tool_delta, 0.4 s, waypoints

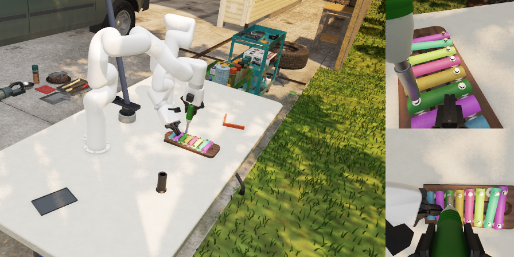R 92 817 1631, -4 99 16, 90 10 -42, 36. L 33 961 1641, 58 56 -59, -71 -1 -70, 0. Camera 1010, 6 49 87, 99 -12 0

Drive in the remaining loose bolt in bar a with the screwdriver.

R499500499500500500490 L495498501500499500501
